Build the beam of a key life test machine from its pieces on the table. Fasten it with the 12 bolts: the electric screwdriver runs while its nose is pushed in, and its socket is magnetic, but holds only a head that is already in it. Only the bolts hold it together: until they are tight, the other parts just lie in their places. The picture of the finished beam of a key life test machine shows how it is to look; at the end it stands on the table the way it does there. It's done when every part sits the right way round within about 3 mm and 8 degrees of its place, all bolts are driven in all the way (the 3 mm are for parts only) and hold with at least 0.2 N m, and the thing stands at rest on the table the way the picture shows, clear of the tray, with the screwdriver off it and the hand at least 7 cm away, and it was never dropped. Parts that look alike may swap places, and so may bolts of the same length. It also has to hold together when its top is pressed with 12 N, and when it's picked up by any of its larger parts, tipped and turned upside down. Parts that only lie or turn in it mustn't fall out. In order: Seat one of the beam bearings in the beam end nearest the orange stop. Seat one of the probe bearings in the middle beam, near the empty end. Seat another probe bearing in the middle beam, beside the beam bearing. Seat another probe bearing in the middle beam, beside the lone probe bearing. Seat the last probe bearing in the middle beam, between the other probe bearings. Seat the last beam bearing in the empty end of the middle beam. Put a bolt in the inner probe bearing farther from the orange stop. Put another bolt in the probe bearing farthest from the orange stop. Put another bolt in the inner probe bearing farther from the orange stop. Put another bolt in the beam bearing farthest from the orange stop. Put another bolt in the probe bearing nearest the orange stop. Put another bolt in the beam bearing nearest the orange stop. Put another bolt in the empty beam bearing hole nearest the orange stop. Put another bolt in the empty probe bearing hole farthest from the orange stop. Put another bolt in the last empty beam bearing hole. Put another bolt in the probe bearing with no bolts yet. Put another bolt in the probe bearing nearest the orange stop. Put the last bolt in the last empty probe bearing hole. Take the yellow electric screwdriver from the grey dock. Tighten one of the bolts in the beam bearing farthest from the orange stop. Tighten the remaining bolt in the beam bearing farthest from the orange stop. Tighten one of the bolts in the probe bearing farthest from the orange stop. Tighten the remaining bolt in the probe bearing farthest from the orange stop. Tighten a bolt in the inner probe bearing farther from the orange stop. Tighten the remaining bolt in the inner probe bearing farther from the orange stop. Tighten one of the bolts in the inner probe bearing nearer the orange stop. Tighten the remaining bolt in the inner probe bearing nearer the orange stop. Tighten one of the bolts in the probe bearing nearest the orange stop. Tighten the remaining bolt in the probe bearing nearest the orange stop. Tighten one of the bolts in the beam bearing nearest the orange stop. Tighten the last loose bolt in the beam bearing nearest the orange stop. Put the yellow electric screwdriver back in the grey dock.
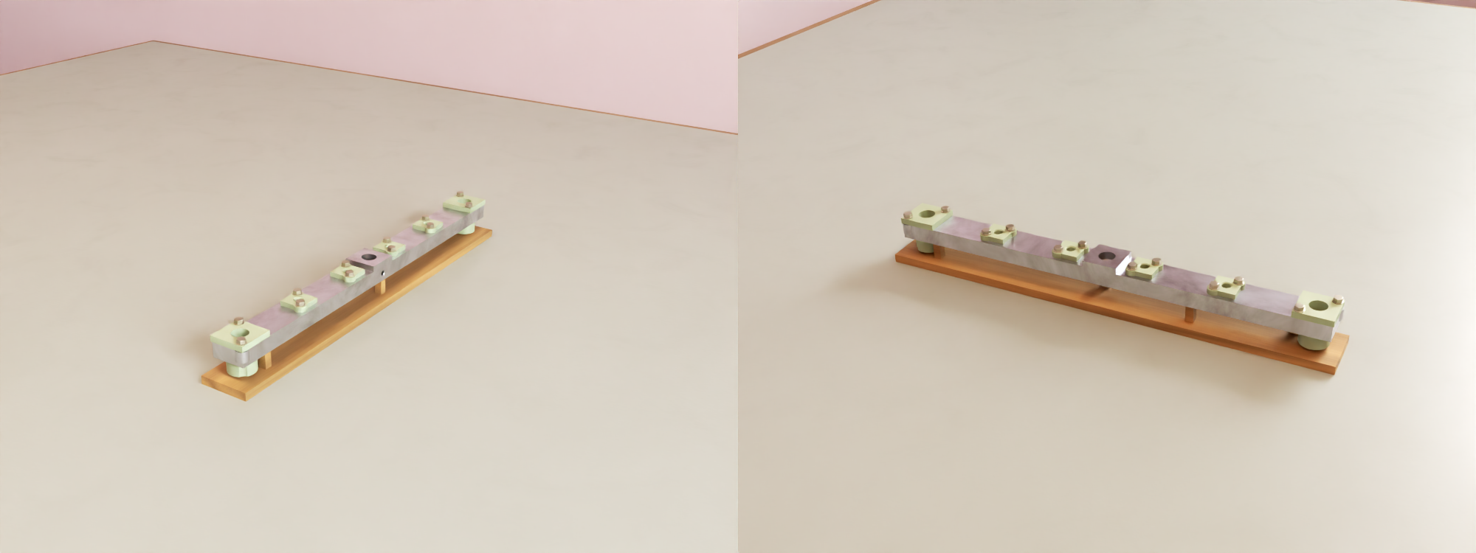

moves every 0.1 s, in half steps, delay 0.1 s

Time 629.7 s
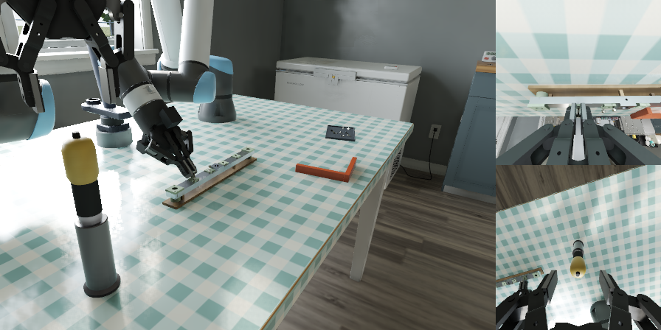C523 R456518337500600501426500433063 L470573416558574466552499586006

L502504499
L500506500
L500506500
L500506500
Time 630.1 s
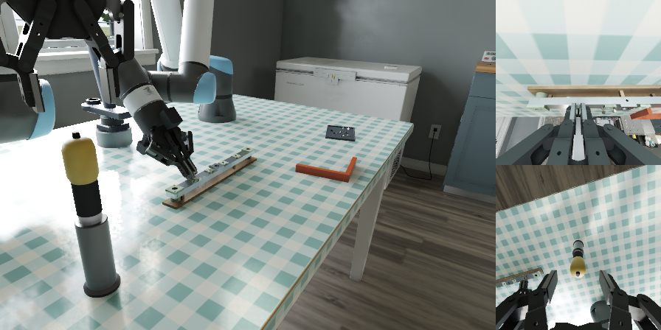C523 R456518337500600501426500433063 L470573416558574466552499586006

L500500500
hold
hold
hold
